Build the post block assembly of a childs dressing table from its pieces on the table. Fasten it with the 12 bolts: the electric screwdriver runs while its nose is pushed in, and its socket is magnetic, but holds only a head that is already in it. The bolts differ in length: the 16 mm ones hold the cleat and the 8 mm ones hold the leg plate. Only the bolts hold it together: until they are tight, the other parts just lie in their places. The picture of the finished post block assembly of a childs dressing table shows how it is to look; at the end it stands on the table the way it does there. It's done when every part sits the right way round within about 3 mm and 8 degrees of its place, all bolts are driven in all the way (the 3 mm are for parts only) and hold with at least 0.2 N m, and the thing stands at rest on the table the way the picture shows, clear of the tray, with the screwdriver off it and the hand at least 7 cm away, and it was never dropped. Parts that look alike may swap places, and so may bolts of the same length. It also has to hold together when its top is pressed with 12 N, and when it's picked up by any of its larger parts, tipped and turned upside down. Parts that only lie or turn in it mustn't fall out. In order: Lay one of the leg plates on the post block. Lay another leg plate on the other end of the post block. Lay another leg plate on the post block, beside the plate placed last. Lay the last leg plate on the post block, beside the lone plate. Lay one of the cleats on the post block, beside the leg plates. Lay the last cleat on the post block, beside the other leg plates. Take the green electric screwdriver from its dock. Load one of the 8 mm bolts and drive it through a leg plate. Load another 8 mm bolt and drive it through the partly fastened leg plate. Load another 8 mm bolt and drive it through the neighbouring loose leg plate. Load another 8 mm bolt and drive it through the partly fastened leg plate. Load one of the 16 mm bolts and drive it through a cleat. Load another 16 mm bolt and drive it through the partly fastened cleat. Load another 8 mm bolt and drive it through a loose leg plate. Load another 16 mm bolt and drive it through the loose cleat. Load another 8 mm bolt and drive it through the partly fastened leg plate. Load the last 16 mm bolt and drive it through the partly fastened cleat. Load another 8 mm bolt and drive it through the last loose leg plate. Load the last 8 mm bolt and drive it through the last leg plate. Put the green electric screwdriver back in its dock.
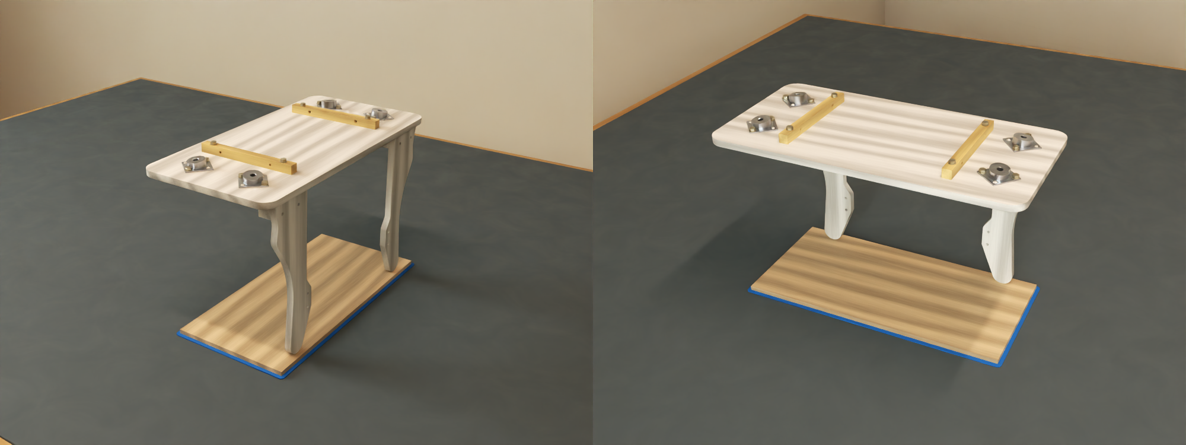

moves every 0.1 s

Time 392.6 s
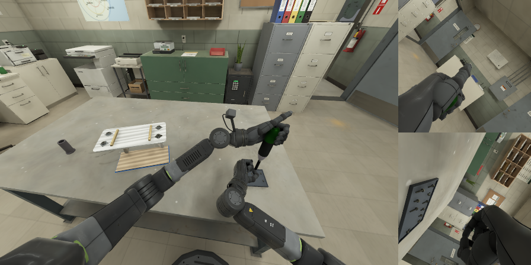C541 R563622328593522528471503596000t518541606i519553608m507544569r490542561l478540555e586623252 L571567320578497438438510422000t566405579i521455581m505458579r489461578l471453578e456605299 E507538

L498499499500502500500
L497499498500508500500
R499499499 L497499497501510501500
Rt500502498 L497497497501509501500l500501498
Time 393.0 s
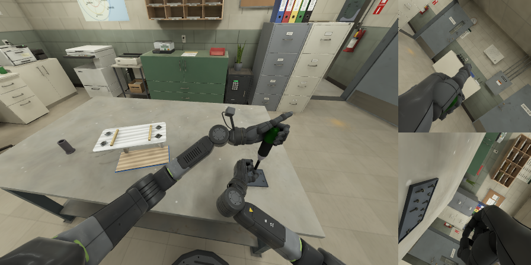C541 R563622328593522528471503596000t518541606i519554608m507544569r490542561l478540555e586623252 L570568320572498431432510428000t566405579i521456581m505458579r489461578l471453578e457605299 E507538

L498497497500504500500
L499497497500500500500i501500495
L500498498501497500500
L500498499501496500500
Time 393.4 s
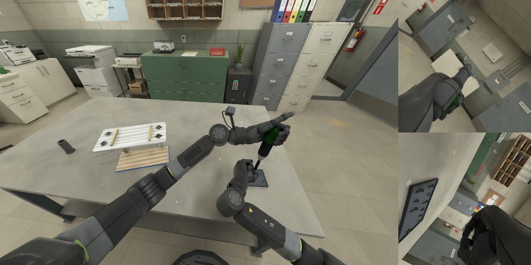C541 R563622328593522528471503596000t518541606i519553608m507544569r490542561l478540555e586623252 L570567319572498431432510428000t566405579i522456580m505458579r489461578l471454578e458605300 E507538

hold
Lr500500495
hold
hold
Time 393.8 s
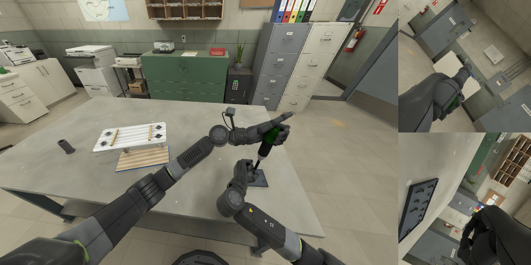C541 R563622328593522528471503596000t518541606i519553608m507544569r490542561l478540555e586623252 L570567320574498432433510427000t566405579i522456580m505458579r489462577l471454578e457605299 E507538

Li500500495
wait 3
L500498500500497500500
L501499502500493500500
L501499501500493500500
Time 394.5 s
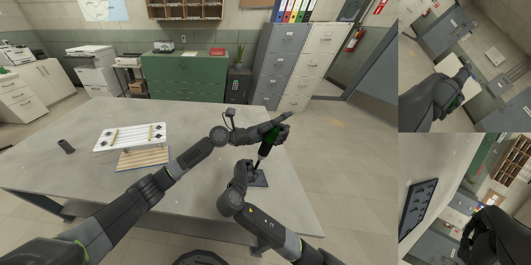C541 R563622328593522528471503596000t518541606i519553608m507544569r490542561l478540555e586623252 L571567320576497435436510424000t566405579i522456580m505459579r489462577l471454578e456605299 E507538

L500499500500495500500
L499499498500501500500
L497499496500508500500
L496498496500511500500
